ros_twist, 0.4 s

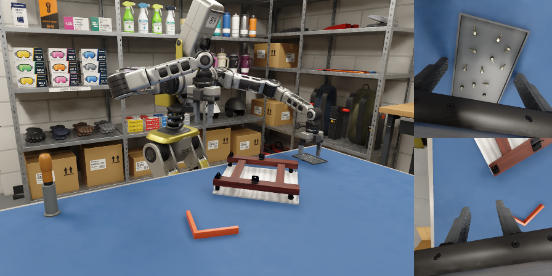R 371 -311 275, 0 1 -100, 100 8 0, 43. L 555 321 20, -1 0 -100, 42 91 0, 110. Base. Camera 1036 -1170 507, -58 77 -26, 80 60 1

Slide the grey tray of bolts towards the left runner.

right_twist: {linear: {x: 0.000, y: 0.000, z: 0.000}, angular: {x: 0.00, y: 0.00, z: 0.00}}
right_gripper: {position: 0.043}
left_twist: {linear: {x: 0.002, y: 0.000, z: -0.011}, angular: {x: 0.00, y: 0.00, z: 0.00}}
left_gripper: {position: 0.110}
cmd_vel: {linear: {x: 0.000, y: 0.000}, angular: {z: 0.000}}
